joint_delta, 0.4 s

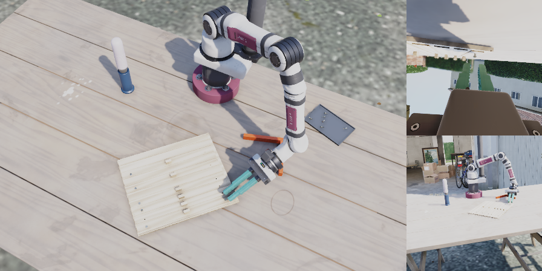R joints -61 65 98 -104 82 -42, 386 234 40, 80 -47 -38, 51 86 0, 13. Camera 862 392 1091, -49 -25 -83, -46 89 0

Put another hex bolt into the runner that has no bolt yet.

R448364568660350455500
